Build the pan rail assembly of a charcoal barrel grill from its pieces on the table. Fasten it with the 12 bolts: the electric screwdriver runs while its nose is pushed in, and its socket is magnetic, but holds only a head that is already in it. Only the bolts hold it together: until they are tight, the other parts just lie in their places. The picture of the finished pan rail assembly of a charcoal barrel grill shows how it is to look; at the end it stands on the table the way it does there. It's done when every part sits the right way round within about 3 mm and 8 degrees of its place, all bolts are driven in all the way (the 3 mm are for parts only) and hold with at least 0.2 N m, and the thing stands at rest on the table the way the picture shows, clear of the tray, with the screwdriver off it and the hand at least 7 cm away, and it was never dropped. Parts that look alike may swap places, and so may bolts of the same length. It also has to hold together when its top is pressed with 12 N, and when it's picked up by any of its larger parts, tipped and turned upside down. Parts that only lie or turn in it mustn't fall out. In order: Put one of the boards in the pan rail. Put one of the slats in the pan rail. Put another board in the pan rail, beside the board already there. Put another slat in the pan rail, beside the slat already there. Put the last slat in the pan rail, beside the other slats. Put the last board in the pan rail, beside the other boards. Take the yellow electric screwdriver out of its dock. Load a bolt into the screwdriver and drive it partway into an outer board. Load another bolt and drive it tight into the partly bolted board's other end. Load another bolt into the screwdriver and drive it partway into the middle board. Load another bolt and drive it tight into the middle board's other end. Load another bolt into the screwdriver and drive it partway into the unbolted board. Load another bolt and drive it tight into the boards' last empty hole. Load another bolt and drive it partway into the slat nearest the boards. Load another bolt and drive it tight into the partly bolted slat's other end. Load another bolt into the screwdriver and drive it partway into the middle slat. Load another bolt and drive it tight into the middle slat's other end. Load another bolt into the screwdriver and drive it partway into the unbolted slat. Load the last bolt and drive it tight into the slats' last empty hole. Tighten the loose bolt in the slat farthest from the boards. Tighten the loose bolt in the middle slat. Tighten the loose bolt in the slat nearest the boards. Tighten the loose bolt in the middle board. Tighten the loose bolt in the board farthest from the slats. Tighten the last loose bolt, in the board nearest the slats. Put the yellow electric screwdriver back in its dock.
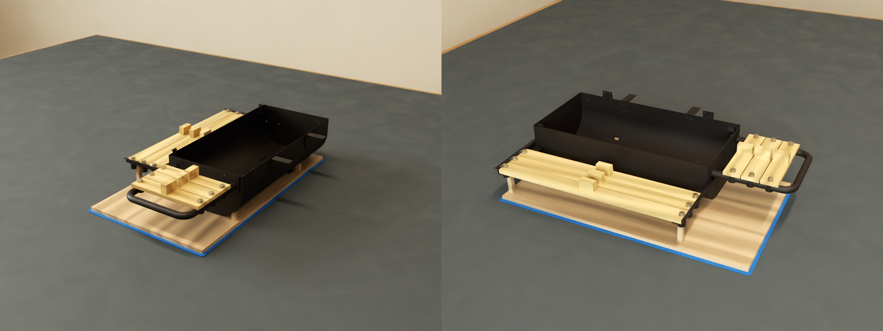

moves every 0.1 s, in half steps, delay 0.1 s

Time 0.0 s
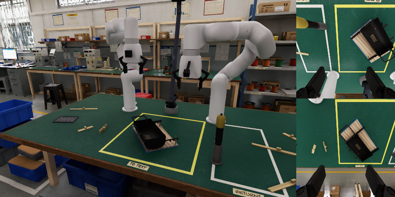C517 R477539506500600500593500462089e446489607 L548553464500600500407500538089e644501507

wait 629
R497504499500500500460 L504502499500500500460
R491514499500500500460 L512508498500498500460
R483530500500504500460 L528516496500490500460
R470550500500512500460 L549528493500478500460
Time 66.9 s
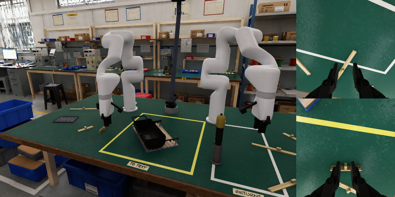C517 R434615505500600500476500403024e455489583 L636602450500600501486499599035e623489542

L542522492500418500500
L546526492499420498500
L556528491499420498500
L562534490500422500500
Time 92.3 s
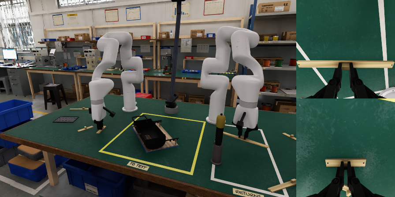C517 R420624508501600500477500403007e451491576 L609613460500600501429499570017e622488542

L391492533503520503500
L392490530501518502500
L392490530501518502500e506500494
L390490531501518504500
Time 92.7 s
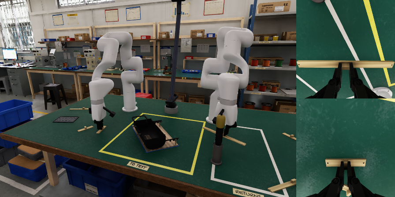C517 R420624508500600500477500403007e451491576 L590611465499600502437498578017e623489543

L393492532503520503500
L394490530503520503500
L392490526501518502500
L386488526501518502500
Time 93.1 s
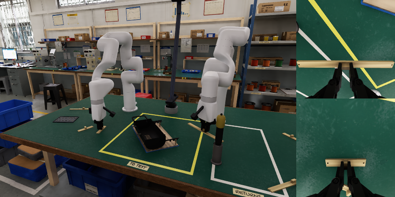C517 R420624508500600500477500403007e451491576 L568609472499600504449496586017e619488538

L389490529503518501500
L393488532503518503500
L393490532503518501500
L389490529501516502500
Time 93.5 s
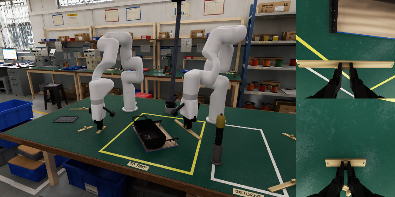C517 R420624508500600500477500403007e451491576 L542607479499600505462495592017e610487533

L401492525501512502500
L405492525501508502500
L423496521501504502500
L442502516
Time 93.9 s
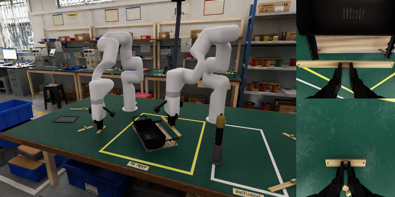C517 R420624508500600500477500403007e451491576 L523605484499600506468494594017e600489528

L465508508
L480512505500502500500
L496512501
hold
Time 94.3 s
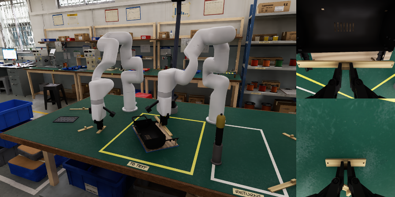C517 R420624508501600500477500403007e451491576 L518607485499600506468494595017e596489526

hold
hold
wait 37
L498502501
L497508499
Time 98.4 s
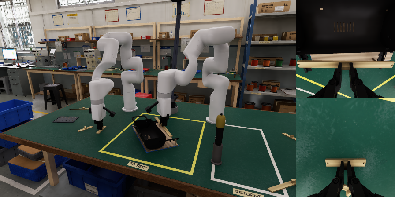C517 R420624508501600500477500403007e451491576 L518607485498600506468494595017e596489526

L497514499500498500500
L498516501
L496516501
L497514503
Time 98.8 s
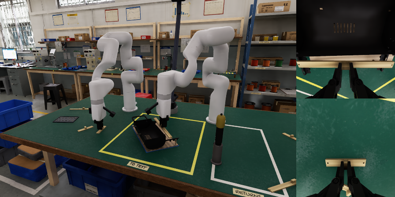C517 R420624508500600500477500403007e451491576 L518610485498600506467494594017e594490525

L497508499
L500502494
L502502493498500501500
L501504496496498499500
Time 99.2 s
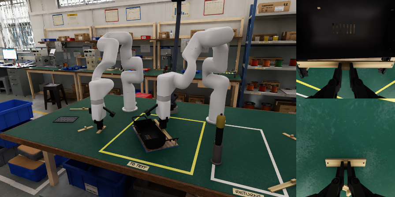C517 R420624508501600500477500403007e451491576 L517612485498600506468494594017e593490525

L502506499
L502506499495500498500
L502506499495500498500
L502508499495500498500
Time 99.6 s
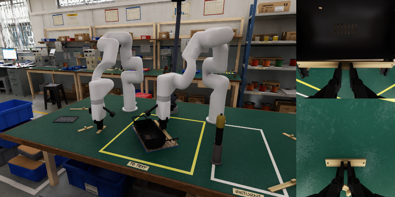C517 R420624508501600500477500403007e451491576 L517613485499600502467498594017e593490525

L502506499496500499500
L502506499
hold
L500502500
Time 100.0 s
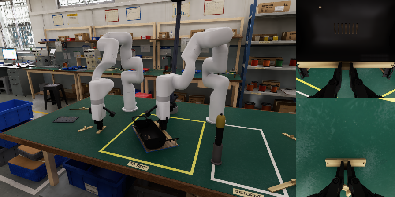C517 R420624508501600500477500403007e451491576 L517614485500600500467500595017e592491525

hold
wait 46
L500500500
L500498500
L500496500
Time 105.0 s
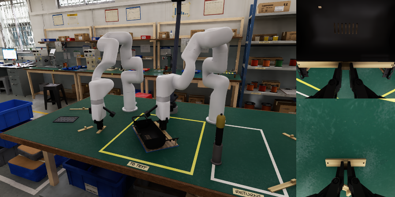C517 R420624508501600500477500403007e451491576 L517614485500600500467500594017e592491525

L502496499
L502500499
L503504501
hold
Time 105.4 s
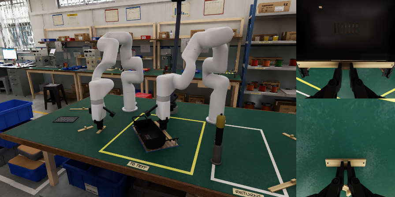C517 R420624508501600500477500403007e451491576 L518613485500600500467500594017e593490525

L500502500
hold
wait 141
L500500500500500500514
R500492500 L500500500500500500513
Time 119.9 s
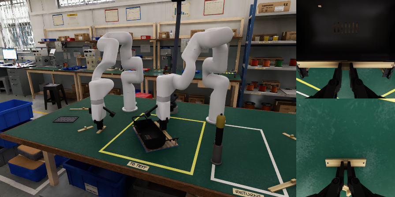C517 R420624508501600500477500403007e451491576 L518614485500600500467500594017e592491525

R500484500
R504466501
R514454503
R535438502500508500500
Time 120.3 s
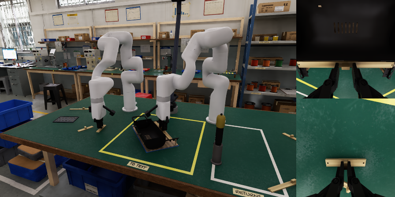C517 R422618508500600499477499403007e453489582 L518614485500600500467500594030e592491525

R557434505502522499500
R579438506502536499500 L500492500
R591446506502548499500 L500482500500500500504
R598458507502554499500 L507468495
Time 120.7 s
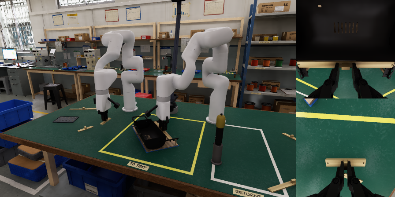C517 R434606510500600499460499408007e457487596 L518613485500600500467500594030e593490525

R601470509502556499500 L521460493
R608484510502556499500 L548464481500502500500
R607494508500556500500 L579482472500508500500
R605500507501556497500 L602498466502516499500
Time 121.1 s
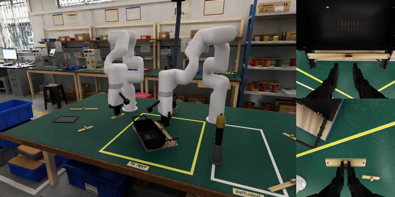C517 R454601511499600500428500431007e460488603 L524606483500600500468500595034e602488529

R601498509499554498500 L605500467502522499500
R598496505499546498500 L608500463500528500500
R591498506500536500500 L614502461499536498500
R569504503502522499500 L610502463499540498500
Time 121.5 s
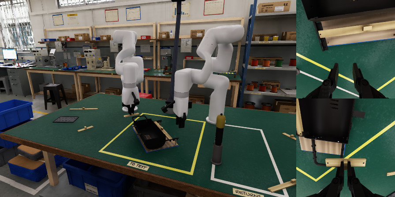C517 R477601513500600500407500463007e462488604 L549606474500600500489500599034e614487535

R550506503499510498500 L608500463499538498500
R530510502499504498500 L610500463500538500500
R513514502 L608500463500540500500
R503512501 L607502460499540498500
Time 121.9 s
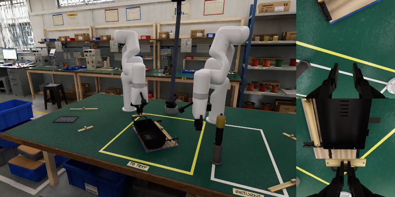C517 R484602513500600500405500468007e463488601 L569606468499600500514500599034e622488540

L602502457499540498500
L594502449499540498500e509502490
R500500500 L591502440499540498500
L583504428499542498500
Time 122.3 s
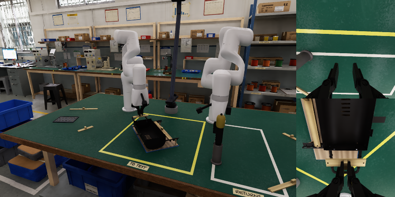C517 R484603513500600500405500467007e462488601 L591607457500600500544500590034e624489539

L577506419499542498500
L569508407500542500500
L560510402500540500500
L558512396499540498500
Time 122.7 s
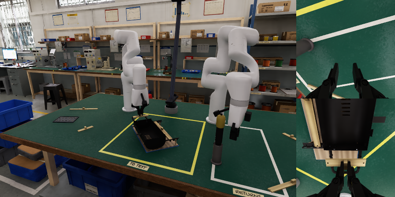C517 R484603514500600500405500467007e463488601 L604608442500600501566500575034e614488525

L558512396497540499500
L559512398497540499500
L562514399498540501500
L559514403500538500500
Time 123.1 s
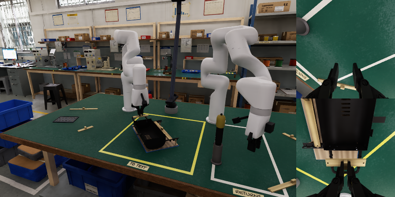C517 R484603513500600500405500467007e463488601 L618611418500600500586500551034e600494506

L562512406500532500500
L554510408498526501500
L552512413498520501500
L541508426498512501500
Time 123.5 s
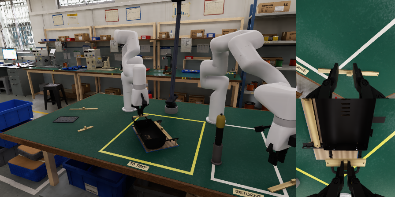C517 R484603514500600500405500467007e463488601 L628613402500600501594500535034e599504489

L532506442498508501500
L526502459
L517504475
L508502487
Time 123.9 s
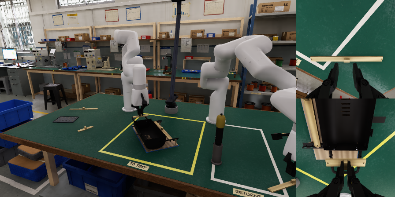C517 R484603513500600500405500467007e462488601 L635614390500600500595500530034e602511482

hold
hold
hold
hold
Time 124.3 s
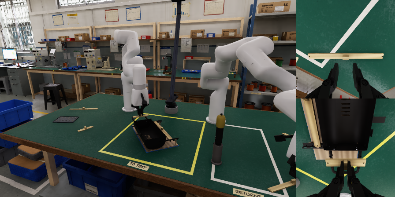C517 R484603513500600500405500467007e462488601 L635614390500600500595500530034e602511482

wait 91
R500502500 L500502500
R499506498 L500510500
R500512500 L499518503
R500518500497502499500 L499524503
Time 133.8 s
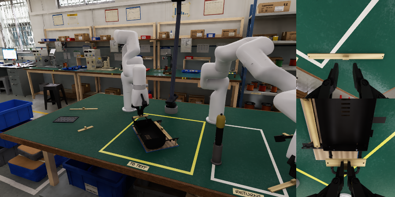C517 R484605513500600500405500468007e463487600 L635617390500600500595500530034e602511481

R502520499 L499524503
R502520499 L501520502
R502516499 L501516502
R501512502 L500510500499500498500
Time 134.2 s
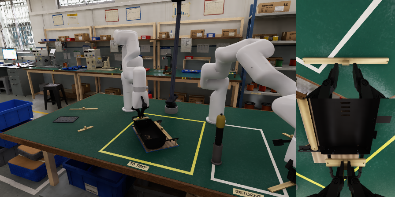C517 R484608513501600499405500468007e463487597 L635620390500600500595500530034e602513480

R500508500 L500510500
L498510501
L502510499
L500510500
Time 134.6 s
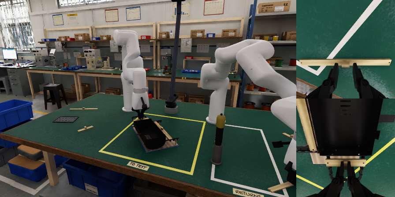C517 R485609513501600499405500468007e463487596 L635622390501600500595500530034e602514479

L500510500500500500466
hold
L500502500
hold
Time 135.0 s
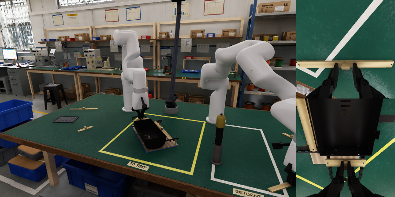C517 R485609513501600499405500468007e463487596 L635624390501600500595500530029e602514479

hold
hold
hold
hold
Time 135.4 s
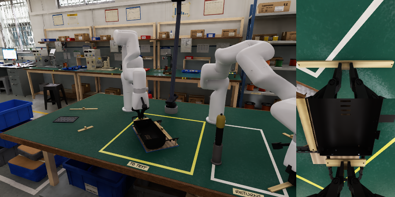C517 R484609513501600499405500468007e463487596 L635624390501600500595500530017e602514479

hold
hold
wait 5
Le534490505
hold
